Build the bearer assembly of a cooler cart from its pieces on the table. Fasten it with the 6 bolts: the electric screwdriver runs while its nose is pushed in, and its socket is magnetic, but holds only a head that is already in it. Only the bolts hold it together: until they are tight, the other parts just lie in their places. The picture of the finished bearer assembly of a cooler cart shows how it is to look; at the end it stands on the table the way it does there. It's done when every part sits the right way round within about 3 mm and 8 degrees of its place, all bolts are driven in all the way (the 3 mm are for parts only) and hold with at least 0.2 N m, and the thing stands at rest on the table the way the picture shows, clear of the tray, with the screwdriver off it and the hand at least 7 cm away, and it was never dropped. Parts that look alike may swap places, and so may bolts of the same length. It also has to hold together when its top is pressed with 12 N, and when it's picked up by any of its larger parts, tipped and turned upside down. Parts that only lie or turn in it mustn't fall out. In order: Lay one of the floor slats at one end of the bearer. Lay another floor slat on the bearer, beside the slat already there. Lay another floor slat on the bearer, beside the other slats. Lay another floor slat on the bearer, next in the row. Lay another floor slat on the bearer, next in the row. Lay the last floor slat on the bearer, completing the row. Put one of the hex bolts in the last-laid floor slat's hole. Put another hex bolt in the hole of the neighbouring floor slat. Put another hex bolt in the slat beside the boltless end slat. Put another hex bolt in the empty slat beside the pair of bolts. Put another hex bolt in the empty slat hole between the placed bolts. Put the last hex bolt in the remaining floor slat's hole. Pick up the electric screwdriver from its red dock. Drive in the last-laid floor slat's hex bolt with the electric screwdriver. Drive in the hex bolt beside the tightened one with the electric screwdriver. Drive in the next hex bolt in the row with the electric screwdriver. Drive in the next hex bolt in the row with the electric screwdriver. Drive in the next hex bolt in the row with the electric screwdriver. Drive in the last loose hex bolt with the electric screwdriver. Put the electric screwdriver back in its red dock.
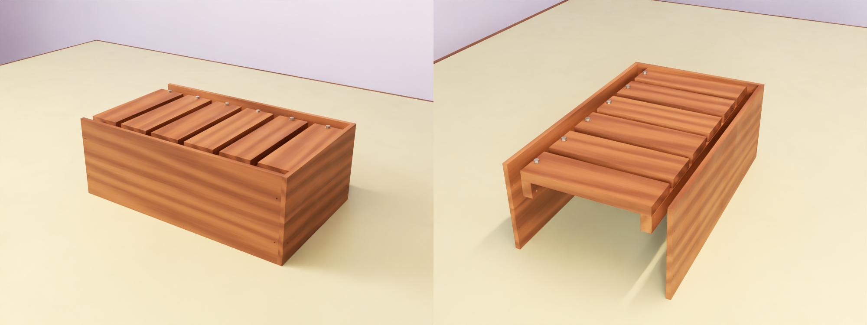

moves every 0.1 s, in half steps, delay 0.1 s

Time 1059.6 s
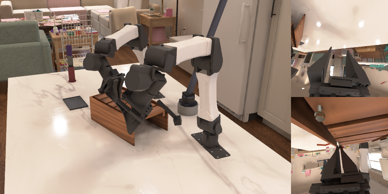C523 R472637552552565445574499568006 L488623473446582520463498407045

hold
hold
hold
hold
hold
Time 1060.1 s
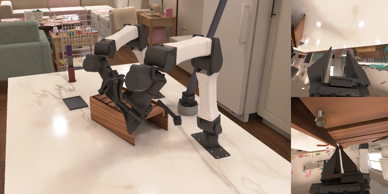C523 R472638552553565445573498568006 L488623473446582520463498407045

hold
hold
hold
hold
hold
hold
R500526506
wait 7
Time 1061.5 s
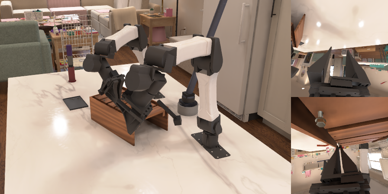C523 R472638552553565445573498568006 L488623473446582520463498407045

hold
hold
hold
hold
hold
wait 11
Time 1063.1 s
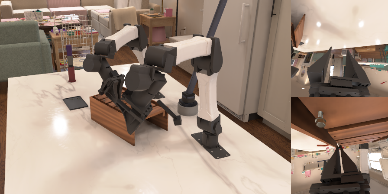C523 R472638552553565445573498568006 L488623473446582520463498407045

hold
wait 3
R500526506508502498514
R501520504506500498506
R502508499502500499500
R499504498500500500500
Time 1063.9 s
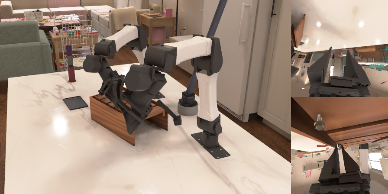C523 R472638552553565445574498568012 L488623473446582520463498407045

R499504498
hold
hold
hold
hold
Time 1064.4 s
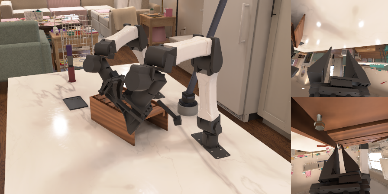C523 R472638552553565445574498568012 L488623473446582520463498407045

hold
hold
hold
hold
hold
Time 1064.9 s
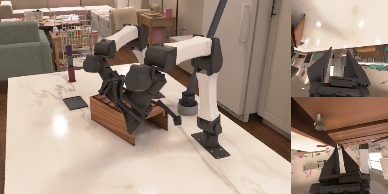C523 R472638552553565445574498568012 L488623473446582520463498407045

hold
hold
hold
hold
hold
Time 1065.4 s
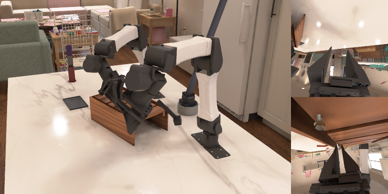C523 R472638552553565445574498568012 L488623473446582520463498407045

hold
hold
hold
hold
hold
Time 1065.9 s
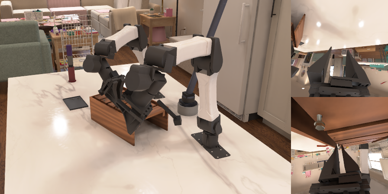C523 R472638552553565445574498568012 L488623473446582520463498407045

hold
hold
hold
hold
hold
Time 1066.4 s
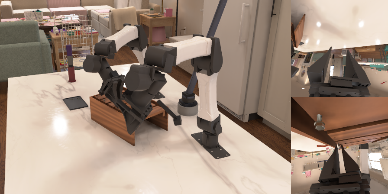C523 R472638552553565445574498568012 L488623473446582520463498407045

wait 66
R498502501
R494500502
R494494502
R491484505499500498500
R483476507501504497500
R473478515508510498500
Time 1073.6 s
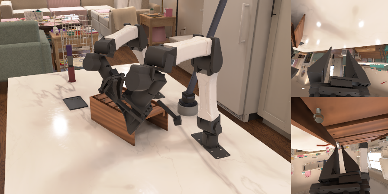C523 R471635553552565445574497567012 L488623473446582520463498407045

R460480525514518498504
R440486537522532497500
R421490549530544495500
R408496562536556493500
R405508571537562493500
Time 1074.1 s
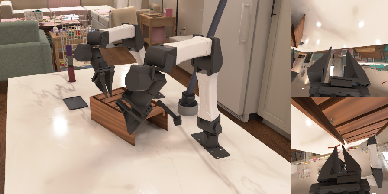C523 R456630562538573444589486542016 L488623473446582520463498407045

R403524580537568493500
R406528581533570492503
R410522588529574493500
R417514591528574496495
R429512589524570497500
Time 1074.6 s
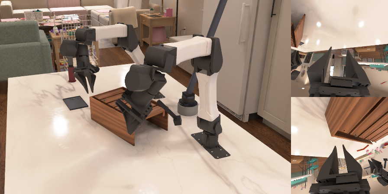C523 R434635582511587451595477480017 L488623473446582520463498407045

R435508587520568498500
R433510594520572498500
R429510602521578500500
R431512607521582500500
R437514607519582500500
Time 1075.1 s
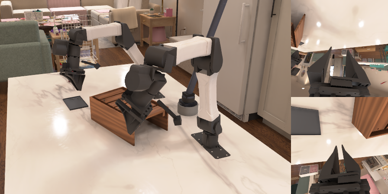C523 R417641605489595469563483425014 L488623473446582520463498407045

R443520606518580503500
R448530604516578504500
R456540601514574506500
R461546596513568507500
R470544585511558507500
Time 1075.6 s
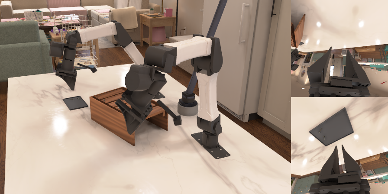C523 R406650626477597492512495401014 L488623473446582520463498407045

R477542568509546508500
R489544545506530505500
R496542526504518501500
R498540515502510499500
R500540508501504497500
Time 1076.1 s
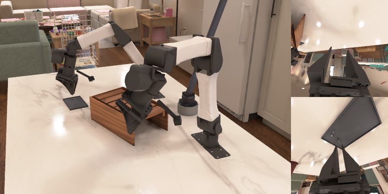C523 R403661638475597504484500401014 L488623473446582520463498407045

R504534507
R504528505
hold
hold
hold
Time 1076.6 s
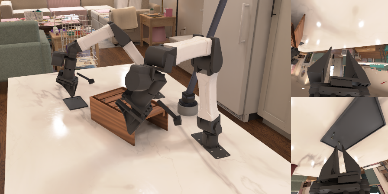C523 R403664638475597504484500401014 L488623473446582520463498407045

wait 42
R499516504
R492516502502500499500
R490518501
R492520500501500497500
R492520502501500497500
R493518504501500497500
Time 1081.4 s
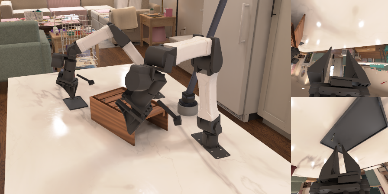C523 R403667638477597504484500401014 L488623473446582520463498407045

R496516501501500497500
R496520501503500495500
R497518503503500497492
R497518503501500497500
hold
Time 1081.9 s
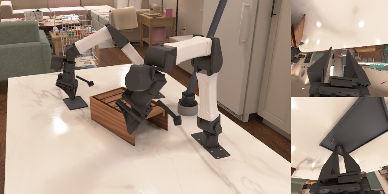C523 R403668638478598505484501401006 L488623473446582520463498407045

hold
R499518503501500497497
R499516503
R496514501502500499505
R496512501
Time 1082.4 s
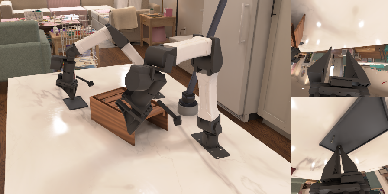C523 R403668638478598505484501401006 L488623473446582520463498407045

R495500504500500500500
R497482503501500502500
R499474498501510502500
R499476498502530499500
R496480495503554501500
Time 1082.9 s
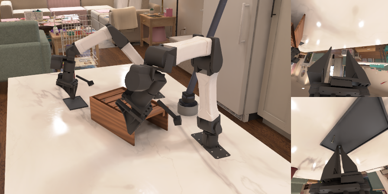C523 R404666638480598507476502403006 L488623473446582520463498407045

R492490494505578503500
R496506493504584501500
R498518494504572501500
R501528497504548499500
R504534499
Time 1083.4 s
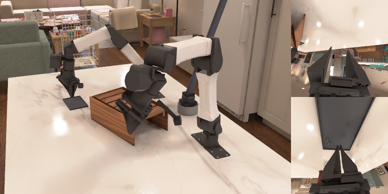C523 R402665637485597518427502432006 L488623473446582520463498407045

R508536500503508495500
R511536501505502494500
R509530501505500494514
R509526501503500495510
R511524503
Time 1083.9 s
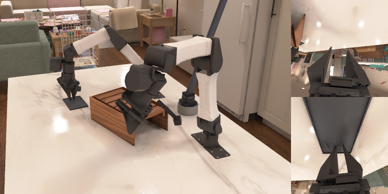C523 R402668636486597519425501434016 L488623473446582520463498407045

R509522501505500494500
R507506502503500497500
R502480499502500499500
R502470499504490499500
R502474499507472496500
R502484499512450490500
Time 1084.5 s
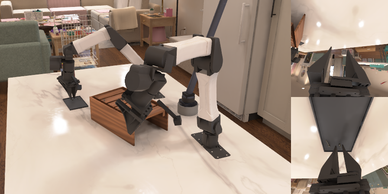C523 R403665636486597520430505429016 L488623473446582520463498407045

R500490500517428486500
R498500501520416483500
R501508502521412481500
R498510501521412481500
R494508500522410483500
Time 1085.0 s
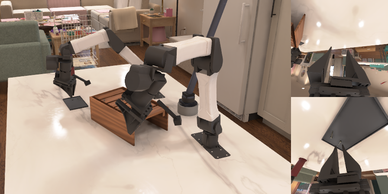C523 R403663637483596523490522403016 L488623473446582520463498407045

R493502498522412485500
R497494499522412485500
R500492500524412484500
R503494501524414482500
R500486500524414484500
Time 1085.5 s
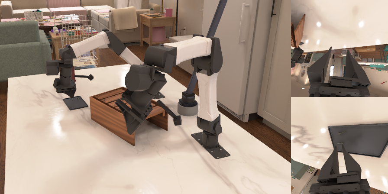C523 R403664637480594527562533429016 L488623473446582520463498407045

R493480498523412487500
R492478496523412487500
R493480498524414484500
R497484497526414484500
R497488499528414483500
